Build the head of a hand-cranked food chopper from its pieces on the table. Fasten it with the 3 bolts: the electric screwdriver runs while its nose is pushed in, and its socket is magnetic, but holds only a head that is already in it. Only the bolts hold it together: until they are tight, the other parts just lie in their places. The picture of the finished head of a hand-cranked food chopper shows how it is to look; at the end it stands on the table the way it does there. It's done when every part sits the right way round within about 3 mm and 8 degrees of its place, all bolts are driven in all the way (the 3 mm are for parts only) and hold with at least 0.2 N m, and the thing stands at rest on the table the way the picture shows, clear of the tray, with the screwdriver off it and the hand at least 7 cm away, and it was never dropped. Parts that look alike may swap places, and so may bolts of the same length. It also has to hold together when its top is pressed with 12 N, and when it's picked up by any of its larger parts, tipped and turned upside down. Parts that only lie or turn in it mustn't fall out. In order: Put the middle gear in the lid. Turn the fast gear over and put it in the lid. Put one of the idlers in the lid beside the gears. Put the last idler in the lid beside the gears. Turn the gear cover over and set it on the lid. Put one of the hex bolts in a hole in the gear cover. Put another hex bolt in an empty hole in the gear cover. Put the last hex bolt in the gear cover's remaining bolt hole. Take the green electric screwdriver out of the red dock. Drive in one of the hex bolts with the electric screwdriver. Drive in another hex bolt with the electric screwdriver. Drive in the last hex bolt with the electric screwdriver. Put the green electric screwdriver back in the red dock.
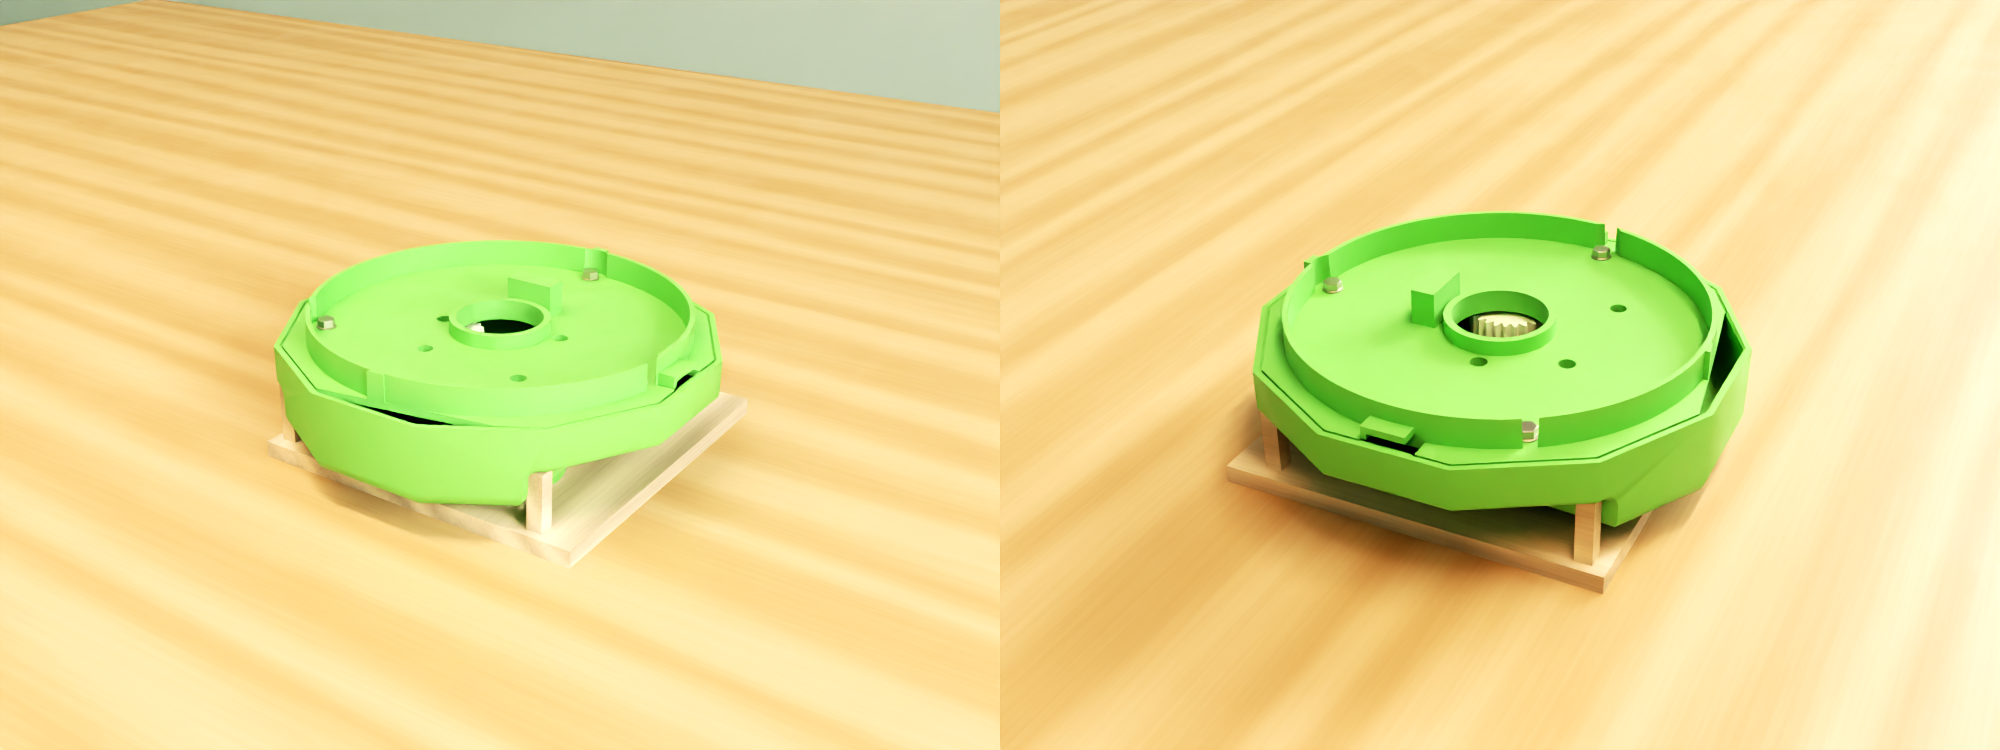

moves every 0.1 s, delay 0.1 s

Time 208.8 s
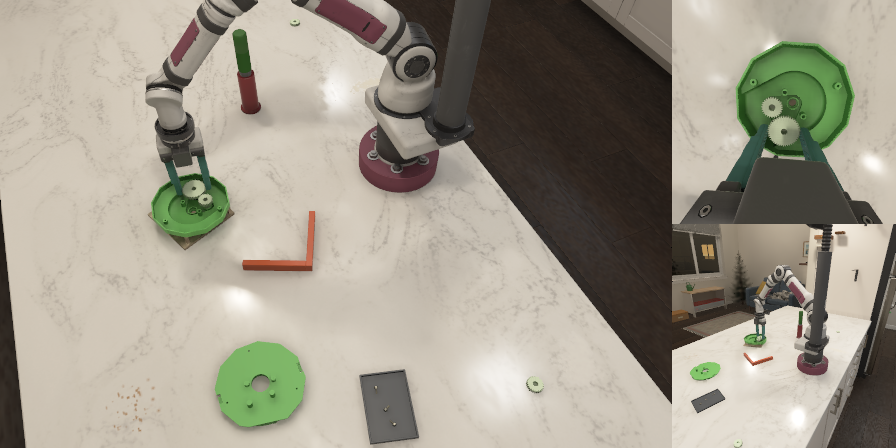C553 R428729445500600499403499476046

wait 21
R500501500500500500514
R500500500500500500510
hold
hold
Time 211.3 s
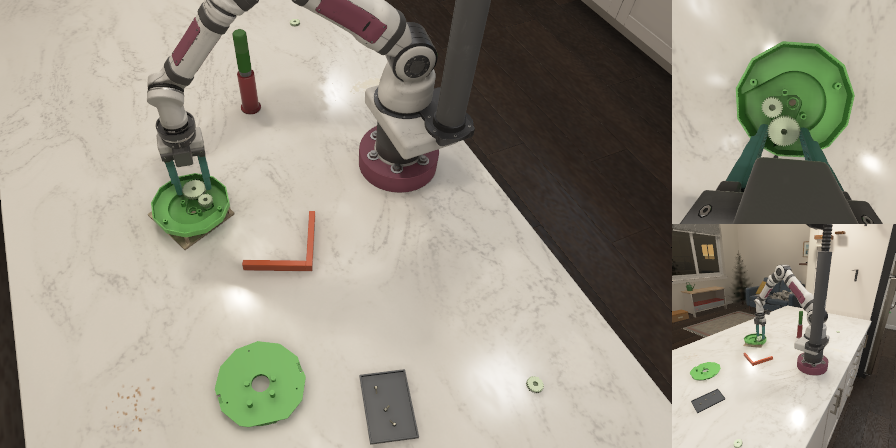C553 R428729445499600498403499476049

hold
R500496500
R500491500
R500488500
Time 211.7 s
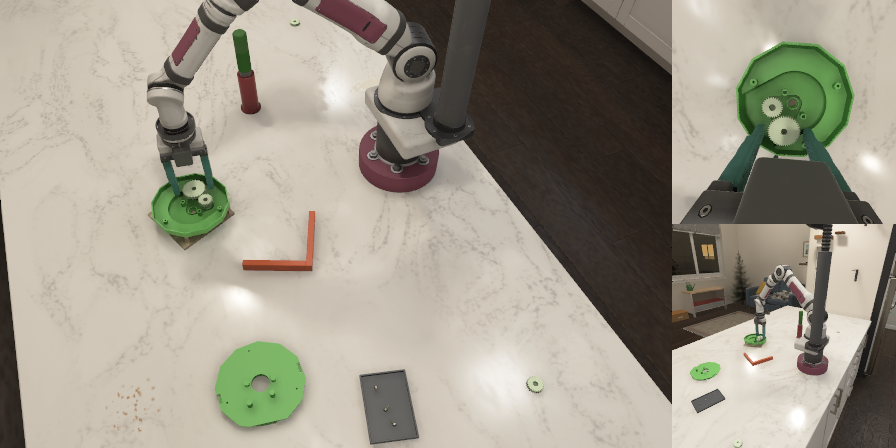C553 R428728445499600498403499476056

R500488500
R500491500
hold
hold
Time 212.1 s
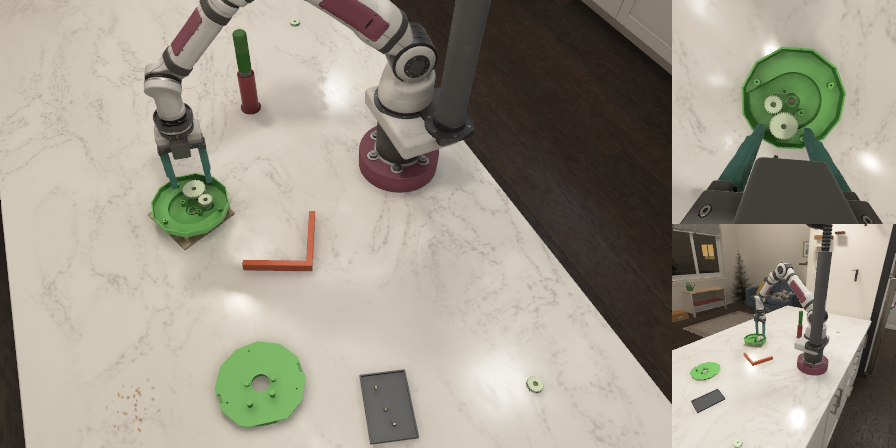C553 R428723445499600498403499476056

hold
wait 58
R500499499
R500493496
R501488491500498500500
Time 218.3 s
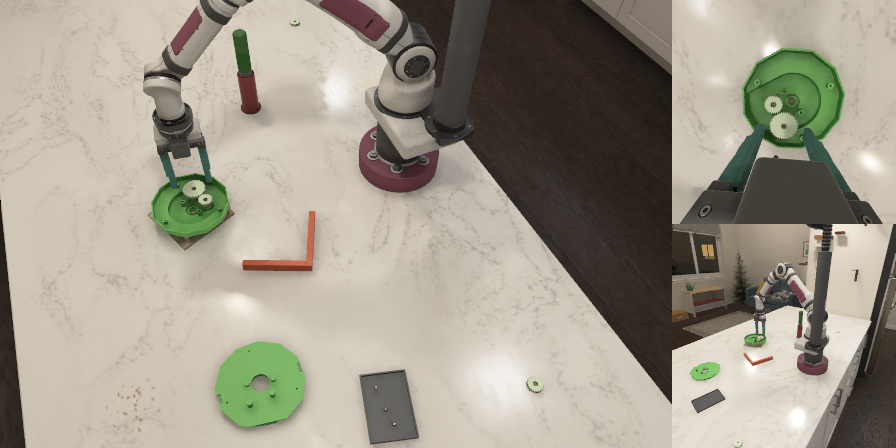C553 R428723445499600499403499476056

R504492477500494500500
R507499462500491499500
R509502454500489499500
R512502451500488500500
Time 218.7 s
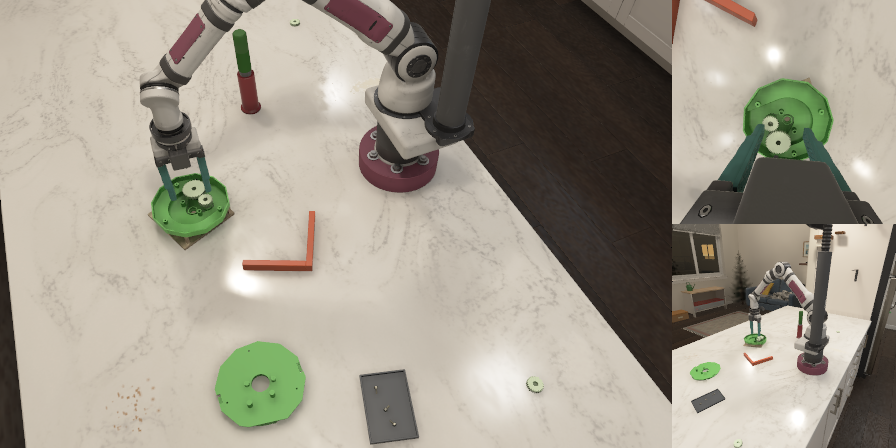C553 R430720433500600499406500467056

R514501451500488500500
R517502452499489500500
R520502453499489500500
R522502454499488500500
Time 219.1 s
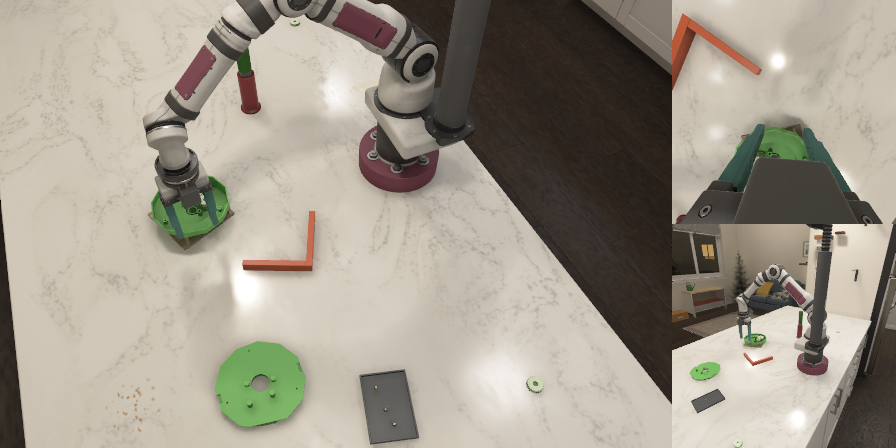C553 R437721412500600500413500451056

R524502454499488500500
R526502456499489499500
R528501457499489499500
R530501459499488500481
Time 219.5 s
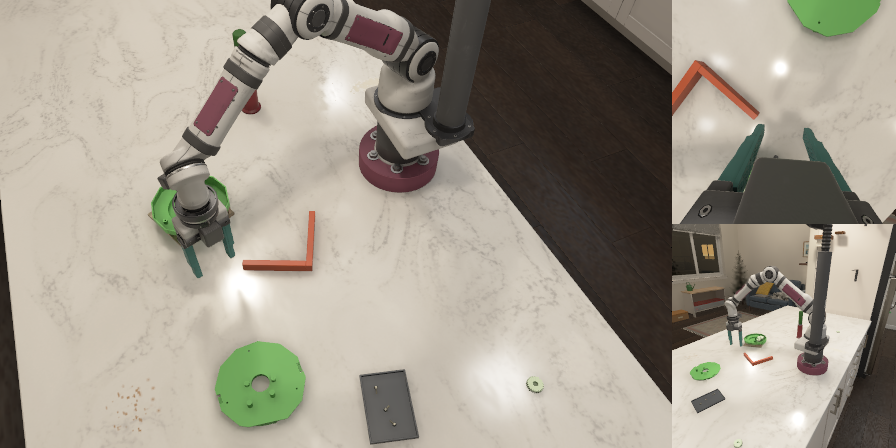C553 R447721392500600500423500437056

R532502460499489500500
R534502462499489499500
R536502464499489499500
R537502465499489499500
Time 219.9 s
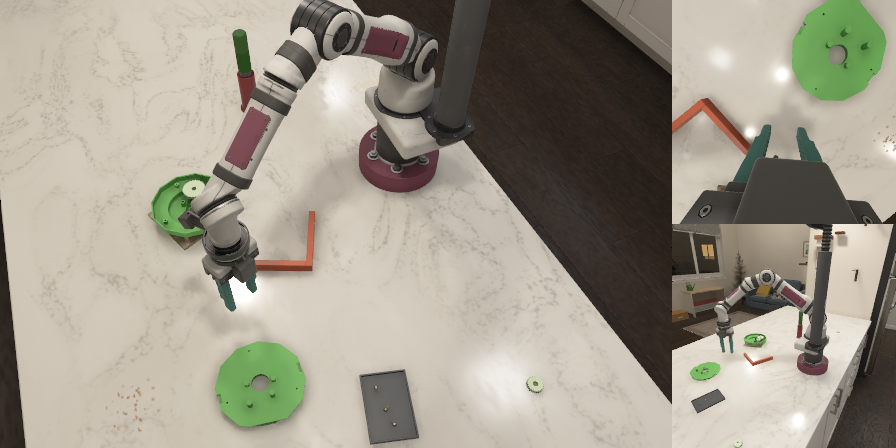C553 R461722375500600500435500424037

R539502466499489499500
R540501468499489499500
R542502471499489499500
R543502473499489500500
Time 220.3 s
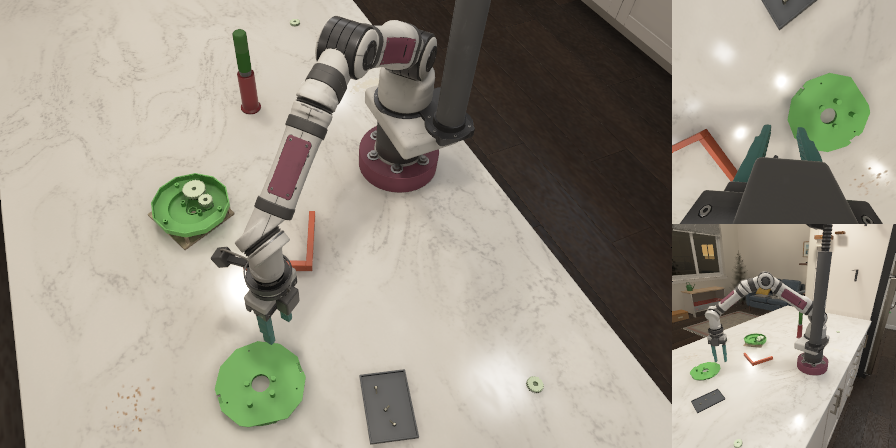C553 R478723361500600500448500415037

R544501474499489500500
R545501476499490499500
R547502479500490499500
R548502481500489499500
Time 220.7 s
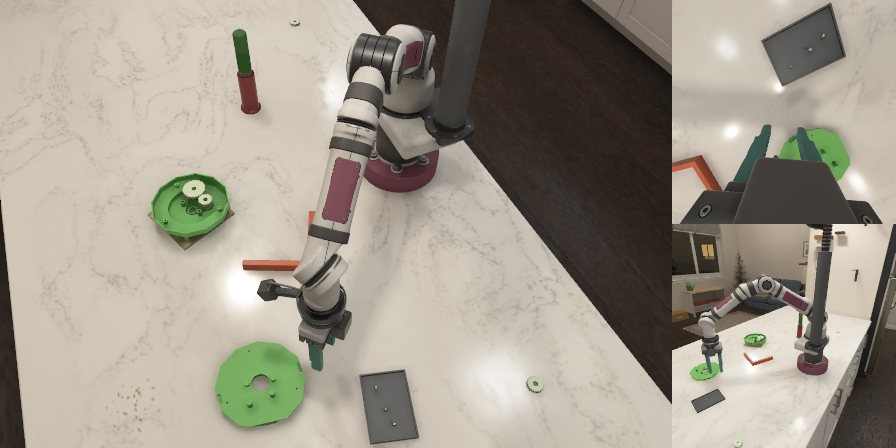C553 R497723350500600500462500407037

R548502483499489499500
R549502485499490499500
R550501487499490499500
R550501489500490499500
